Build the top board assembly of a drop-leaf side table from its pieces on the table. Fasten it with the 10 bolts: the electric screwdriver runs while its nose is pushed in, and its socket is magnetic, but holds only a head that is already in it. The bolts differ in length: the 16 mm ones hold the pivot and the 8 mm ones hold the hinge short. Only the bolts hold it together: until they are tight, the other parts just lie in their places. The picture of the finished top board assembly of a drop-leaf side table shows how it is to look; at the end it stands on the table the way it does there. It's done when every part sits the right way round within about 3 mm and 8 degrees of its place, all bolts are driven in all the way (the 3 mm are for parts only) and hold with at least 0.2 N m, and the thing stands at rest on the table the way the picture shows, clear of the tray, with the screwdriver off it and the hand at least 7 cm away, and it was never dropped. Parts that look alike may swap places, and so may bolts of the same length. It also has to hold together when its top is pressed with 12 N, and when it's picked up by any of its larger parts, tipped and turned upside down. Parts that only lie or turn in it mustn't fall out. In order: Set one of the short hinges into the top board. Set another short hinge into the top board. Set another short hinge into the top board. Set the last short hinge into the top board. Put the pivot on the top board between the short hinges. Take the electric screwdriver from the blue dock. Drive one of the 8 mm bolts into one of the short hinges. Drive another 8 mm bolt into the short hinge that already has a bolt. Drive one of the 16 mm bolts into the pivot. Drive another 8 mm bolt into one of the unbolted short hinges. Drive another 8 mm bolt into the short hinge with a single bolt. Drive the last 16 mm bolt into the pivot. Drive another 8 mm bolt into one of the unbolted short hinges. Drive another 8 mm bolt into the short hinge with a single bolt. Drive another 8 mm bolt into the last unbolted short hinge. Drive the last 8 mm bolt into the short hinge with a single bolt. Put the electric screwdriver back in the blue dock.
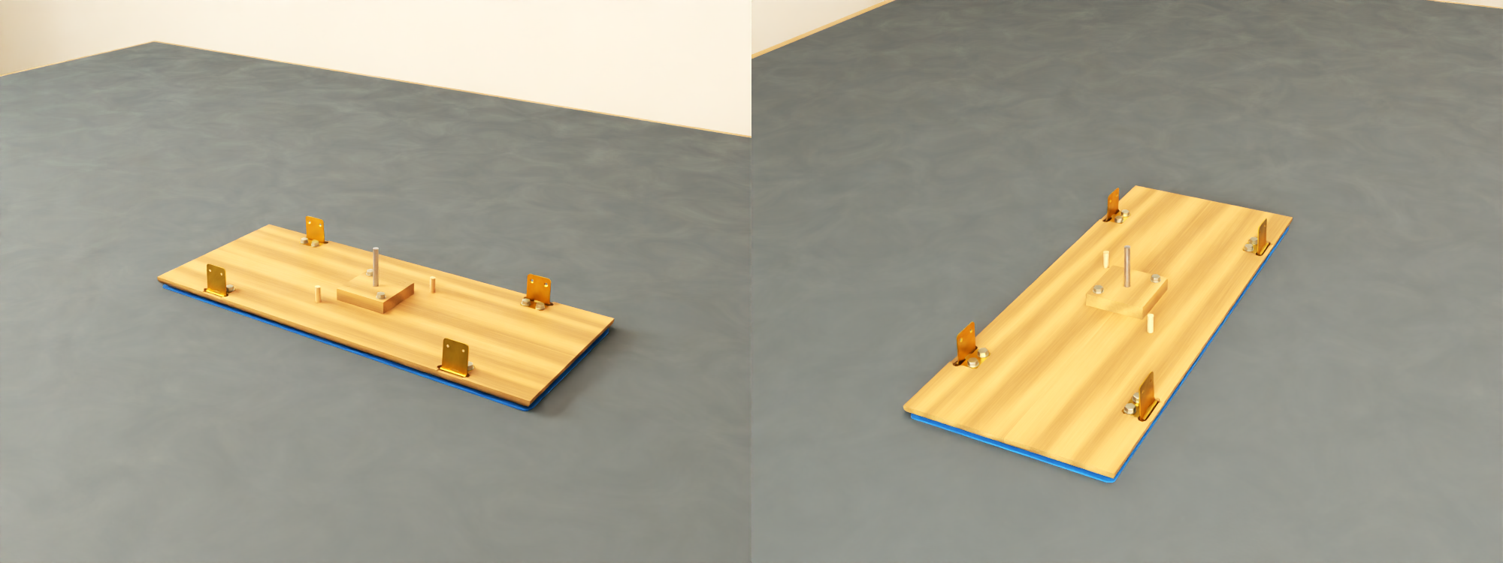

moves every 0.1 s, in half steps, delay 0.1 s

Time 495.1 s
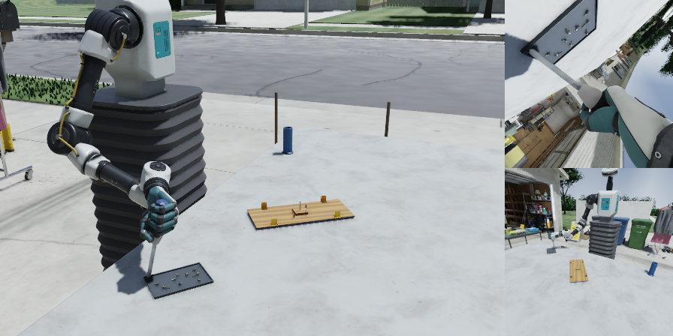C521 R436635502459499409586533461000t536563603i519535571m506534570r491531565l479530564e369606593

Ri501510484
R502498502
hold
hold
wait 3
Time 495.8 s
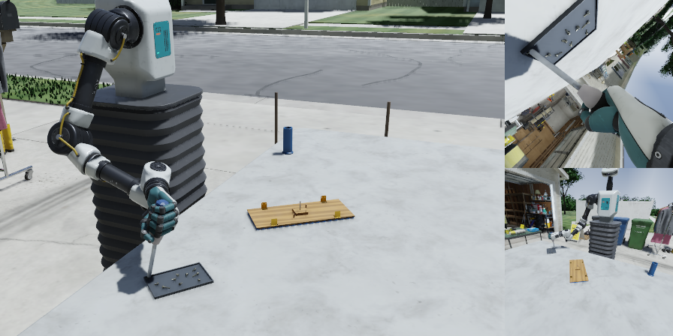C521 R436635502459499409586533461000t536563603i519535571m505534570r491531565l479530564e369606593

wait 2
Rm499511491
hold
R502496502500502500500
R504496500500506500500
R506498496500510500500
R508498494502514498500
R508496496502518500500
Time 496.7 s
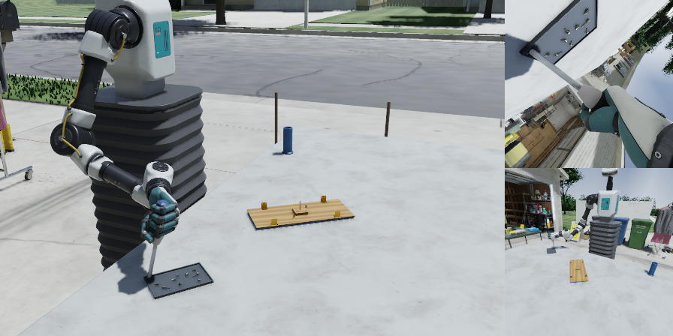C521 R436635502455499411584533457000t536563603i519535571m505534570r491531565l478530564e374608593

R506496500500522500500i502510484
R502498502500526500500
R498498506500528498500
R496498506500522498500
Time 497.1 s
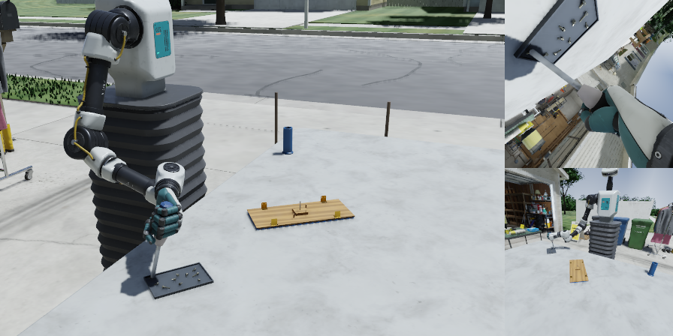C521 R436635502440499420575534444000t536562603i520535571m505534570r491531565l479530564e383610594

R498498506500512500500m500511490
hold
Rl499509482
hold
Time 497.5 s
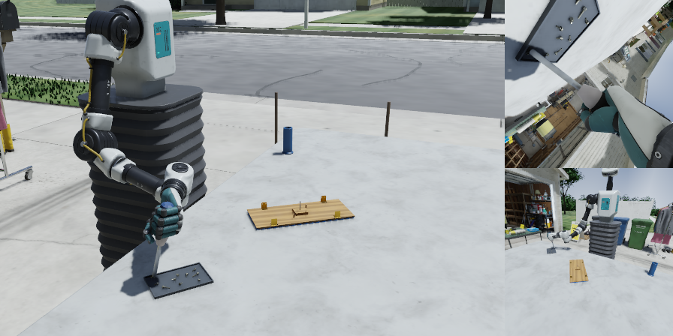C521 R436635502434499425571533438000t536562603i520535571m505534570r491531565l478529564e386611595

Ri501510485
hold
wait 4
Rl500509481
hold
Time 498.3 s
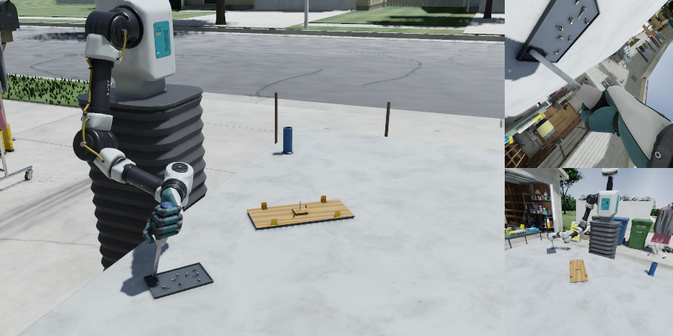C521 R435635502434499425571533438000t536563603i519535571m506534570r491531565l478530564e386611595

hold
Rm500511491
hold
hold
hold
hold
hold
Ri500510484l500509481
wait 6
Ri501510484
hold
hold
Rl501509481
hold
hold
hold
hold
hold
Rl500509481
hold
hold
Ri502510485
Rm499511490
hold
Rl499509482
R500494502
R500492502
R502488500
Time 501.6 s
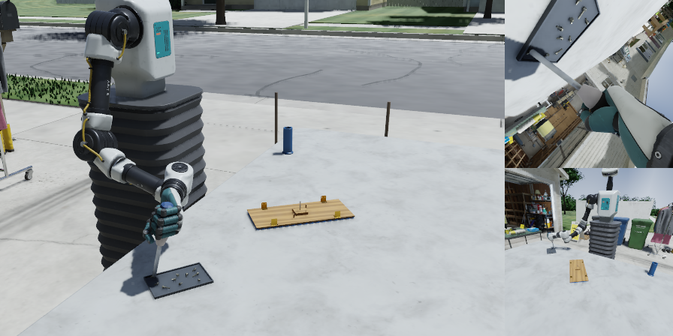C521 R435635503434499425571534438000t536562603i520535571m505534570r491531565l478530564e385611595

R502484500i501510485
R506486498502498500500
R512490494508494504500
R522496489512486510500
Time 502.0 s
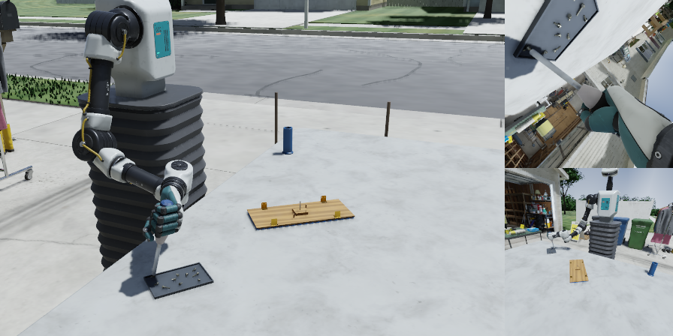C521 R436633502435499424571535439000t536562603i520535571m505534570r491531565l478530564e386611594

R531502483517480515500m500511491
R535508479521478517500
R537510479521478517500
R539514483521478519500
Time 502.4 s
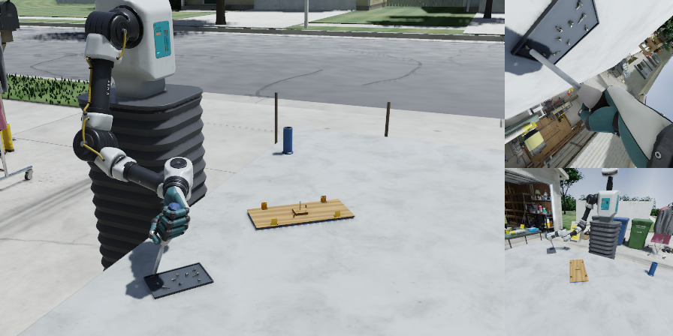C521 R443635498446502416574550454000t536563603i520535571m505534570r491531565l478530564e388610591

R541514485521478519500
R538516489523478517500
R534518491523478517500l500509481
R534520493523478519500
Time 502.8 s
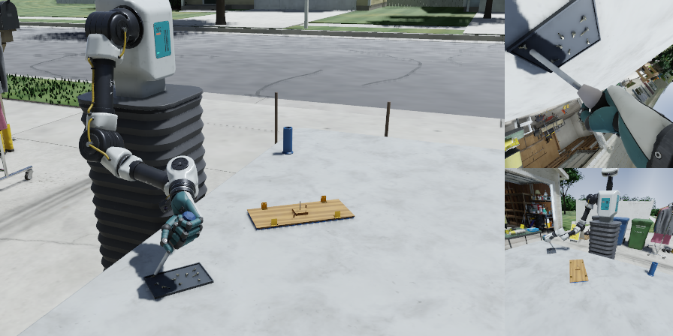C521 R451639494459509409571565474000t536563603i520535571m505534570r491531565l478530564e393610589

R534522493521478519500r498513490
R534522497521478517500i500510484m500511490
R534522499523478517500
R532522501523478519500
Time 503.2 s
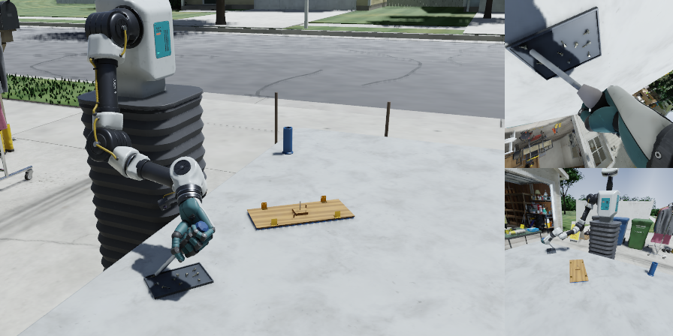C521 R459645493472518406564577496000t536563603i519535571m506534570r491531565l478530564e400609588

R532524503523478519500
R530528507523478519500
R530528507521478519500
R530528511521478519500
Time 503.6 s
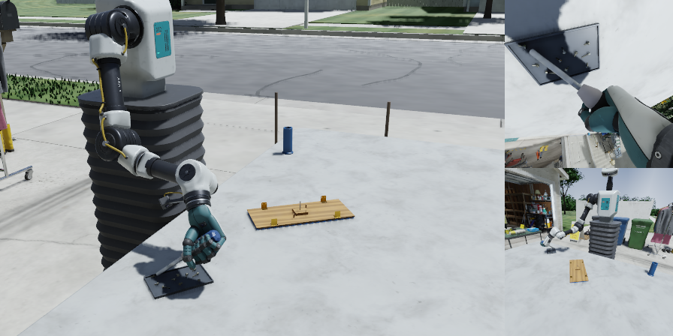C521 R466652493484529406551584517000t536563603i519535571m506534570r491531565l478530564e408607586

R529524515523478517500i501510484
R525524517523478517500r499513489
R521526517523478519500
R517524517519480517500
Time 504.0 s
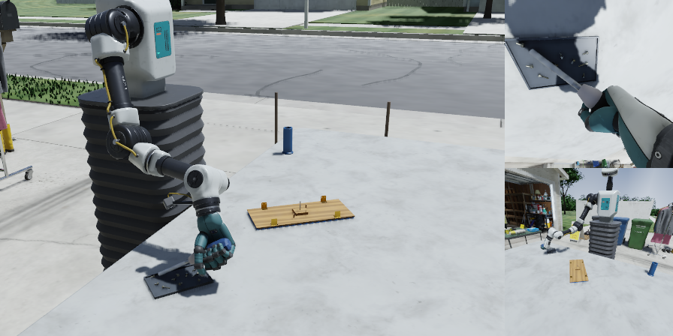C521 R472659496494542409536586537000t536563603i519535571m506534570r491531565l478530564e416605584

R513516514516486513500
R508508510510492508500
hold
hold
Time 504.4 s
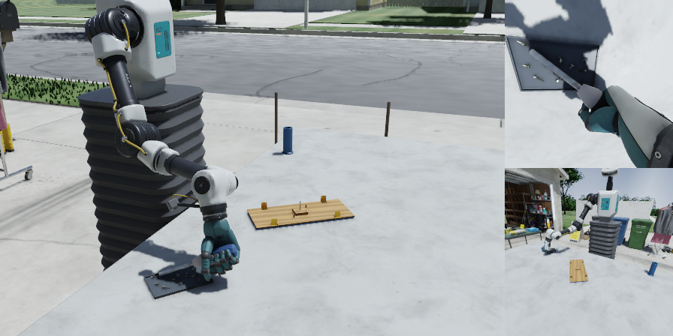C521 R475663498499549413525584548000t536563603i519535571m506534570r491531565l478530564e420603583

R498494502502500500500
hold
hold
hold
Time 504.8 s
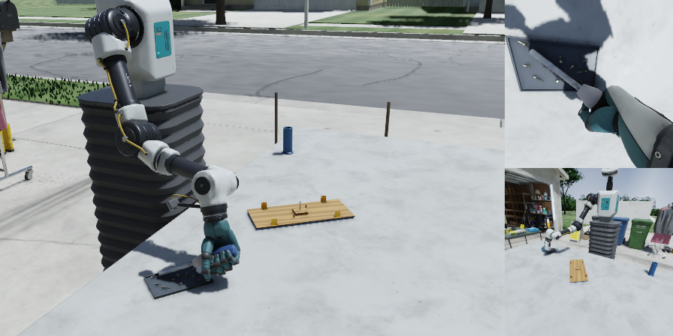C521 R475663498499550413524584548000t536563603i519535571m506534570r491531565l478530564e420603583

Rl501509482
hold
Ri502510485m499511491
hold
hold
Rl500509482
hold
hold
Ri501510484
Rl499509482
hold
hold
hold
Rm500511490
hold
hold
hold
Rr498513490
hold
Rm500511491
Ri500510484r498513489
hold
hold
hold
Ri501510484
hold
hold
hold
Rl500509481
Rr499513489
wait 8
Rm499511490
hold
hold
hold
R501496514502492500500i502510484
R503498528502482502500
R503502540502474502500
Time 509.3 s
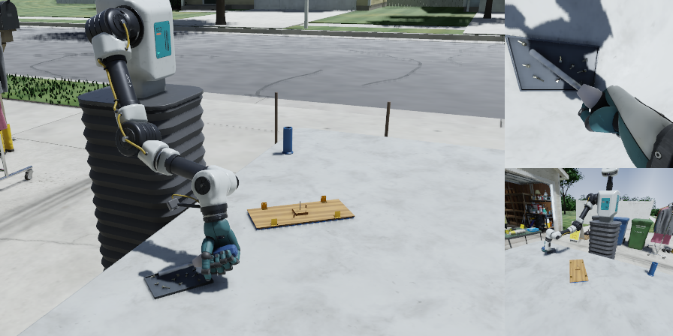C521 R475663499502550414523584549000t536563603i520535571m505534570r491531565l478530564e418604584

R502500542500472500500
R499500532500478500500
R495502516i501510484
R496504504m500511491
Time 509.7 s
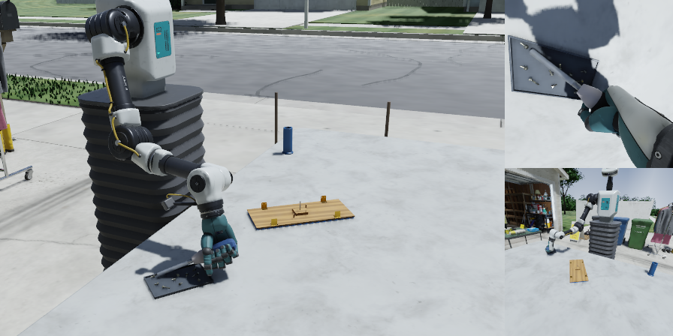C521 R476665506516550415514584552000t536563603i520535571m505534570r491531565l478530564e412607588

R496502502
R496500502
R492498504
R488496502
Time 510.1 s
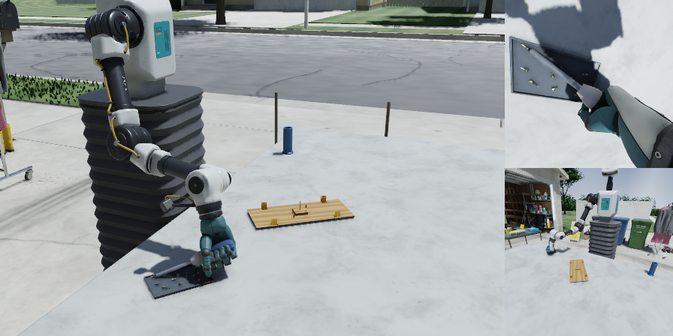C521 R475666506516550415513584552000t536563603i520535570m505534570r491531565l478530564e412608588

R486496501
R486496503500498500500
R490498510500494500500
R492496510500494498500
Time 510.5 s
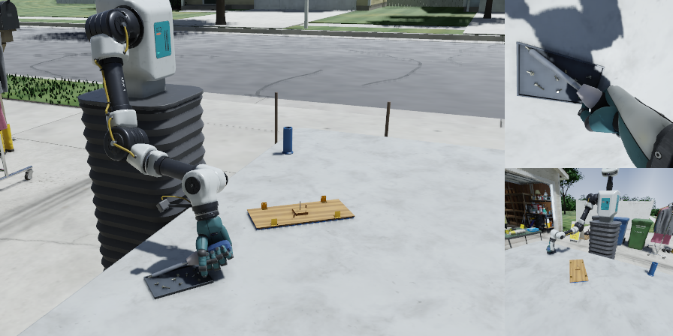C521 R473666506517550415512584552000t536563603i520535570m505534570r491531565l478530564e409608588

R490496506502496498500
R492496502
Rr498513490
R498496502
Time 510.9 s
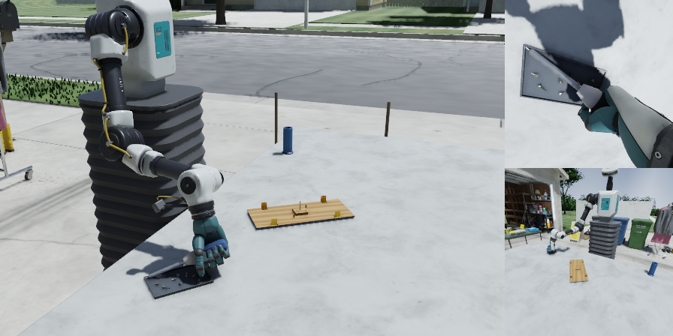C521 R471666507519551416511584553000t536563603i520535570m505534570r491531565l478530564e407608588

R498496502
Ri501510485
R500494504
R504492504
R508490504
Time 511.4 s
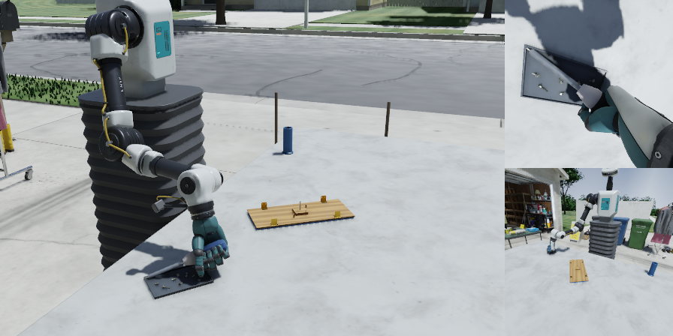C521 R471666507519551416511584553000t536563603i520535571m505534570r491531565l478530564e407608588

R512486504
R516482503
R520482501l501509482
R520484501
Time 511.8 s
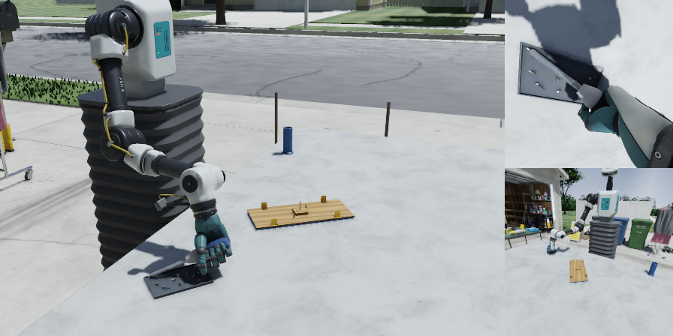C521 R474664507519551416511584553000t536563603i520535571m505534570r491531565l478530564e409608588

R514488502
R508492502
hold
Rr499513489l500509482
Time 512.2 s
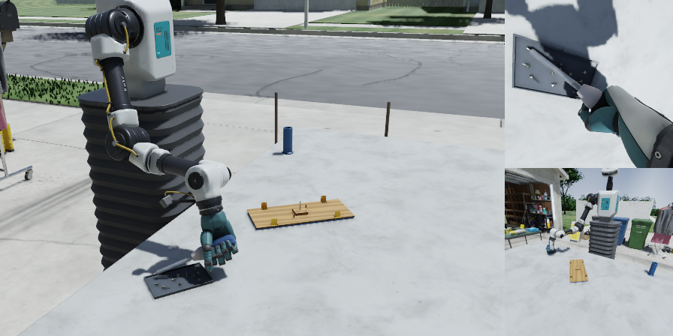C521 R477663507519551416511584553000t536563603i520536571m505534570r491531565l479530564e411608588

hold
Rm500511490
hold
Ri500510484l499509482
hold
Rr498513489
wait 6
Ri501510485
hold
hold
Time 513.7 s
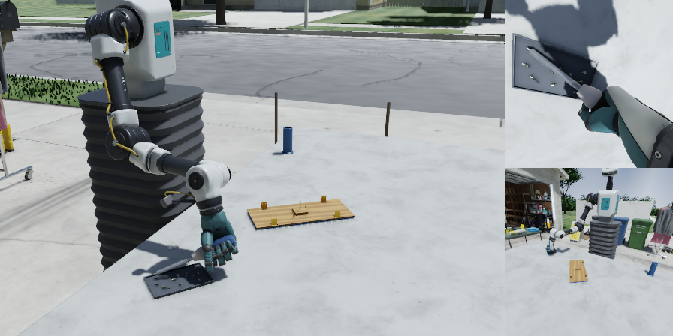C521 R477663507519551416511584553000t536563603i519535571m506534570r491531565l478530564e411608588

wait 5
Rm499511491
hold
Rl500509481
hold
hold
hold
Ri502510484
hold
hold
hold
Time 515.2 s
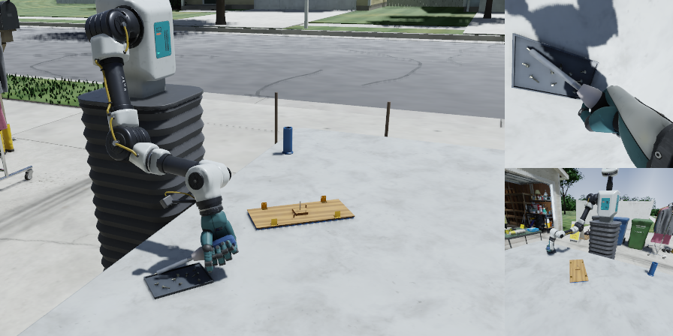C521 R477663507519551416511584553000t536563603i520535571m505534570r491531565l478530564e411608588

hold
hold
Rm500511490
hold
Ri501510485
hold
hold
Rm500511491
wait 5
Rr499513490 B498503500
Ri500510484 B494511499
B489521499
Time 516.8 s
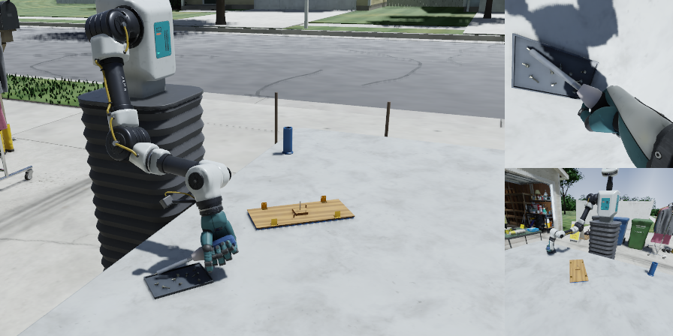C521 R477663507519551416511584553000t536563603i520535571m506534570r491531565l478530564e411608590

B485531498
B481539498
B478545497
B476548497
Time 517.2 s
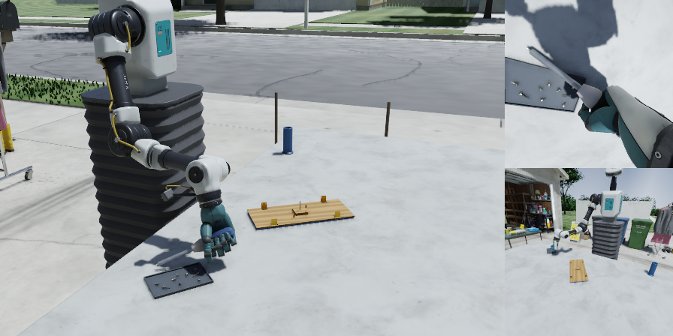C521 R475663523519550416512584553000t536563603i519535571m506534570r491531565l478530564e410608607

B475548497
R498496498 B476546498
Ri501510484r498513489 B478543498
B482537498
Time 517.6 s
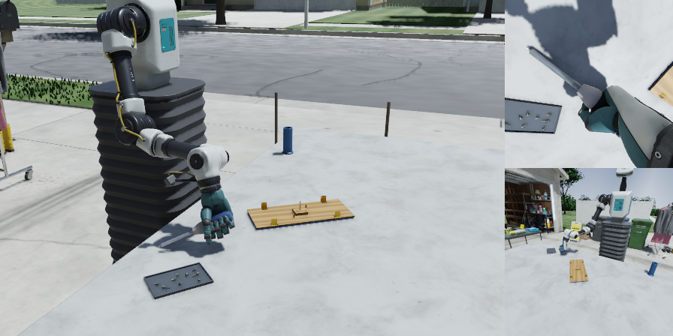C521 R473662545518550416512584553000t536563603i519535571m506534570r491531565l478530564e409607629

B486529498
B490520499
B495510499
hold
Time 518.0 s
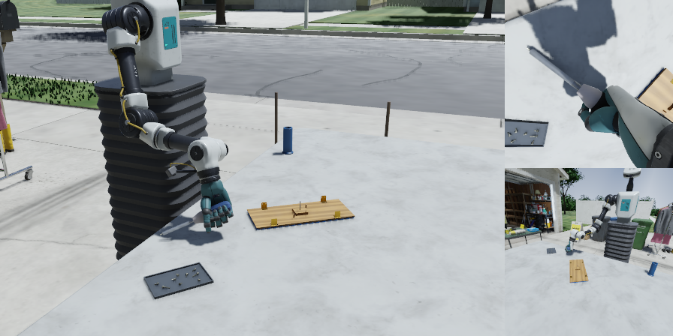C521 R472662558518550415512584553000t536563603i520535571m506534570r491531565l478530564e408607639

hold
Rm499511490
hold
hold
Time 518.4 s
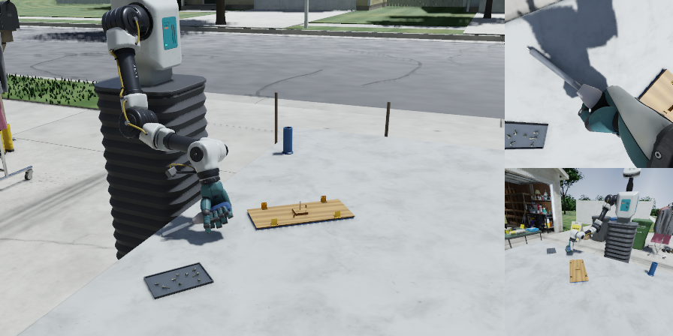C521 R472663556518551416513584553000t536563603i519535571m505534570r491531565l478530564e408607639

hold
hold
hold
hold
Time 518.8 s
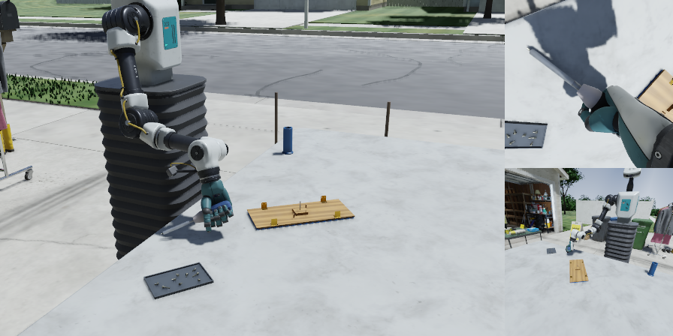C521 R472663557518550416512584553000t536563603i519535571m505534570r491531565l478530564e408608639

hold
hold
Ri502510485m500511491
hold
hold
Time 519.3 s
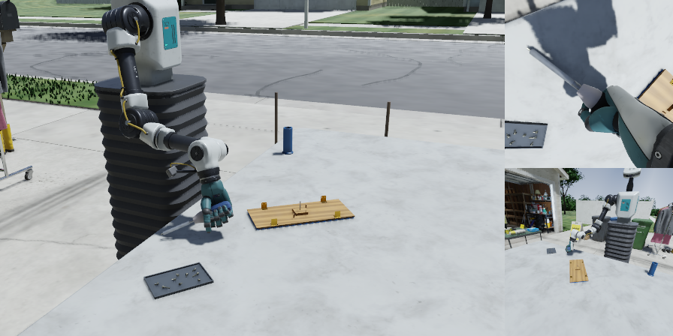C521 R472663557518550416512584553000t536563603i520535571m505534570r491531565l478530564e408608639

hold
R500492504
R498478502
R500462502500502498500l500509482
R508456504498506492500i501510484
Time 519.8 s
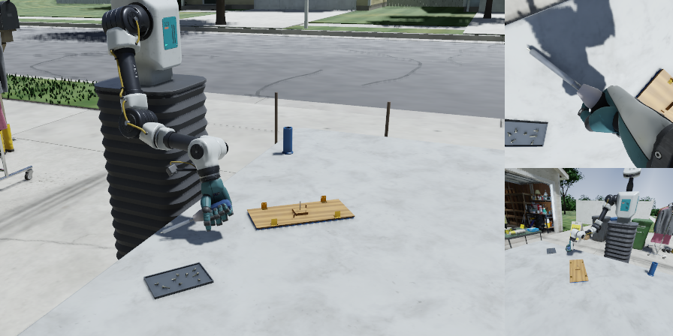C521 R472659557518550415513584553000t536563603i520535571m505534570r491531565l478530564e407608638

R518460509497510484500r499513489
R528464513493514478500
R531468515491518472500
R531470517491518470500
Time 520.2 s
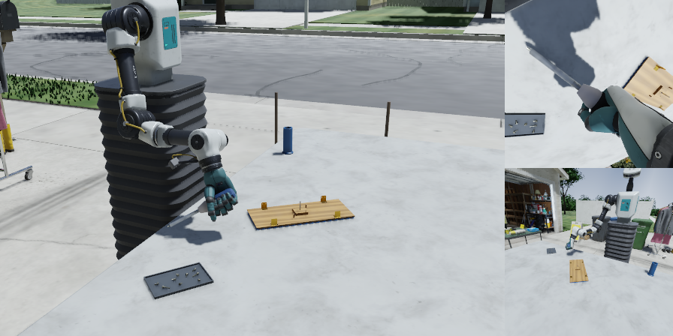C521 R477652559516544411531583546000t536563603i520535571m505534570r491531565l479530564e406609641

R531470515491518470500
R534470513491518470500
R534470513491518470500
R533470515491518470500
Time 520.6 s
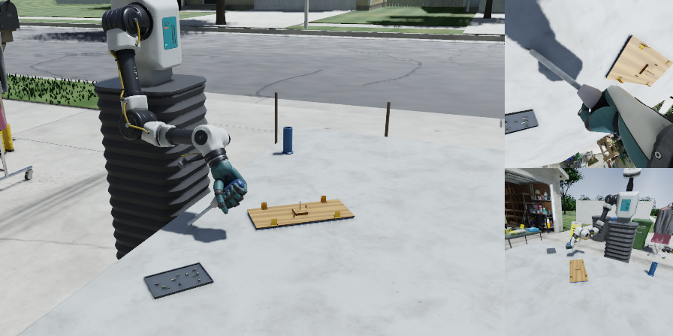C521 R484647561512534407555576535000t536563603i520535570m505534570r491531565l479530564e407611646

R531468515491518470500
R532468513491518470500i500510485
R532470511491520472500
R532470511491520472500
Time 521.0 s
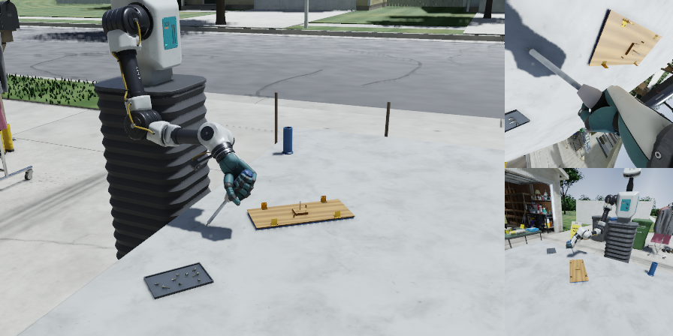C521 R491641563506526404574564521000t536563603i519535571m505534570r491531565l478530564e410612651

R532470511491518470500
R532470511491518470500
R532470513491518472500r498513490
R532472513491516474500
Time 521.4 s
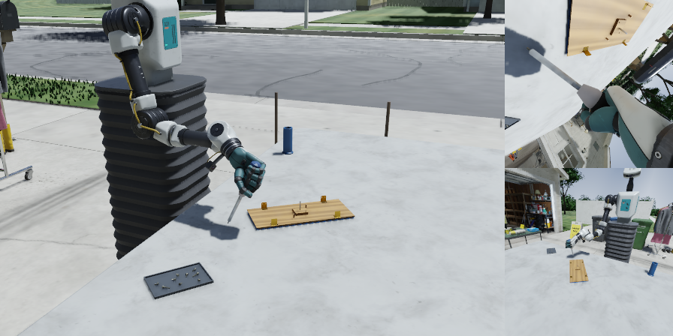C521 R497635565497519402588547506000t536563603i519535571m505534570r491531565l478530564e415611655

R531474515493514474500
R530474513493514474500i501510484
R528474511493516474500
R528474511493516474500
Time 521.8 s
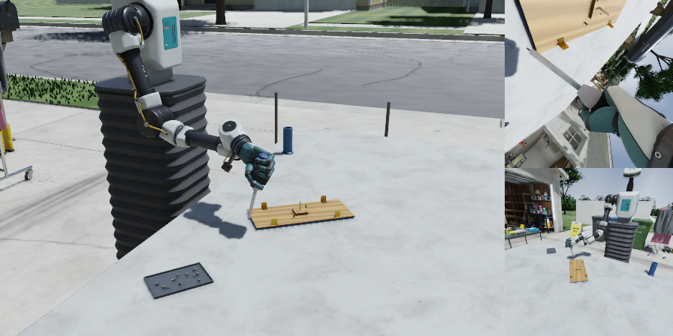C521 R503630567489515402595530494000t536563603i519535570m505534570r491531565l478530564e420610656

R528476511493516476500
R524486509493512478500
R520498509495508482500
R510514506498504490500r498513489
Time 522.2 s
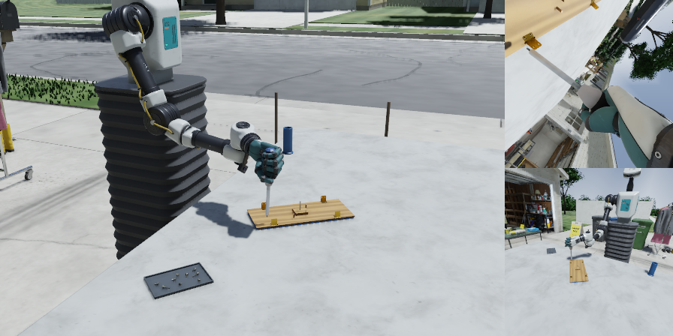C521 R508628568482512402598515483000t536563603i519535570m505534570r491531565l478530564e425608655

R502522504
R498516502
hold
Ri502510485
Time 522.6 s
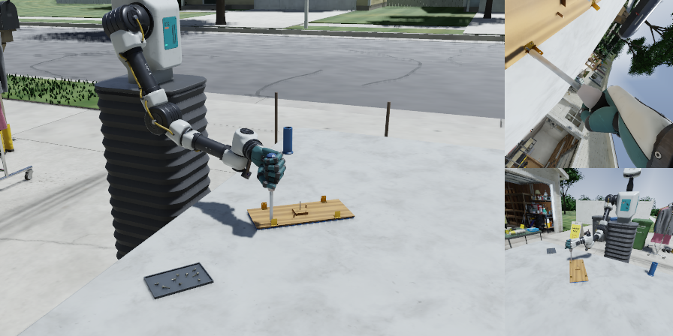C521 R509632568481512403598513483000t536563603i519535570m505534570r491531565l478530564e425608654

hold
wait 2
R500496502500500498500
Ri501510485
hold
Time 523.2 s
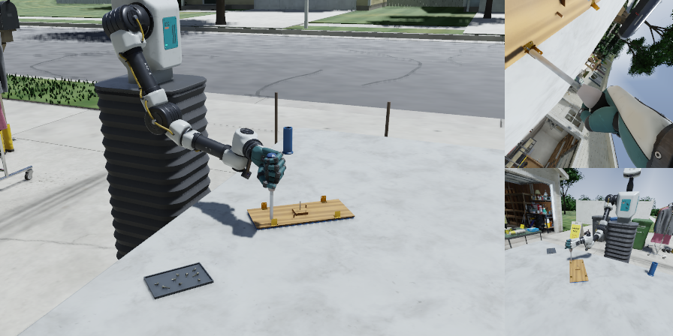C521 R509632568481512402598513483000t536563603i520535570m505534570r491531565l478530564e425608654

hold
hold
Rr499513490
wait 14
Rr498513489
hold
hold
hold
hold
hold
R498496502
R498498500
R498500498500500498500
R498500500m499511490
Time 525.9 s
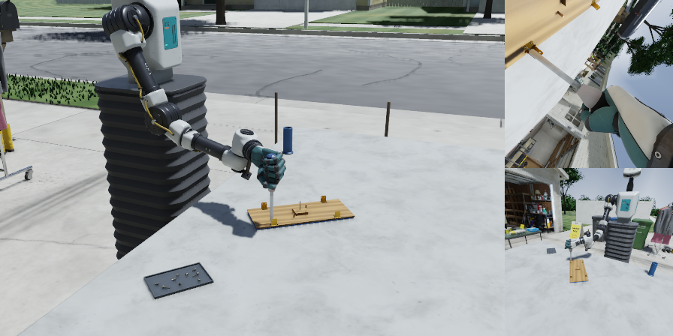C521 R509632568481512402598512483000t536563603i520535570m505534570r491531565l478530564e425608654

R498500502i500510485r498513490
R500498502
R500498502
Ri501510485
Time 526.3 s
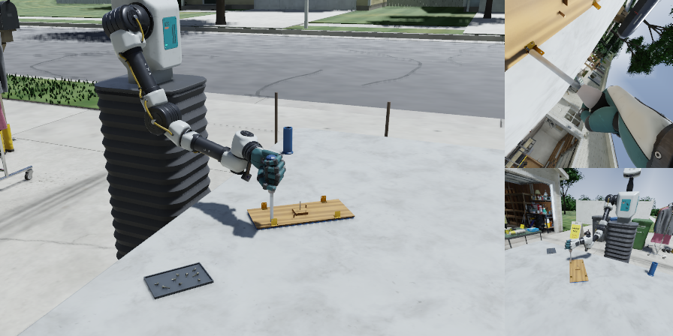C521 R509633568482512402598512483000t536563603i519535570m505534570r491531565l478530564e425608653

R500498502
R500500502m500511491
R500500504
R498500506
R498500508
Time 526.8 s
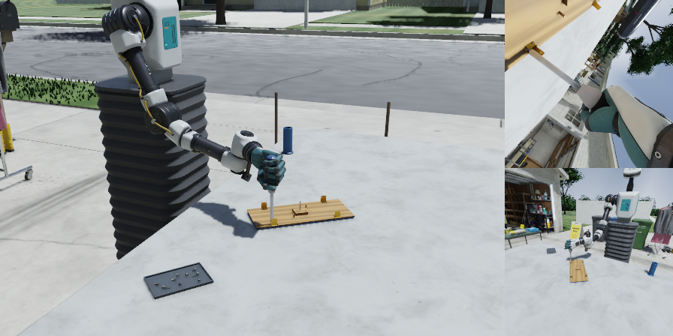C521 R509633568482512402598512483000t536563603i519535570m505534570r491531565l478530564e425608653

R498498508
R498498506l499509482
R498492496
R498496492
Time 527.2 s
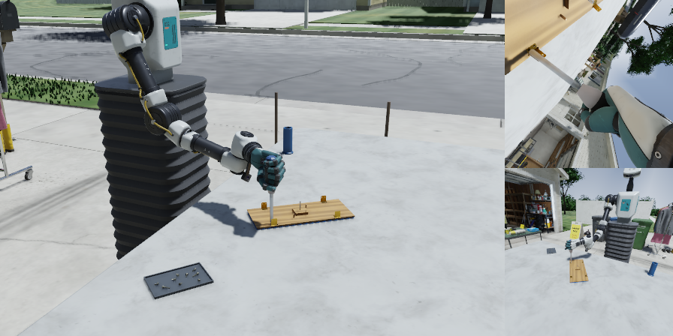C521 R509634568482512402598512483000t536563603i519535570m505534570r491531565l478530563e425608654

Rr499513489
R500498500l500509482
R504498506
R506498508i502510485
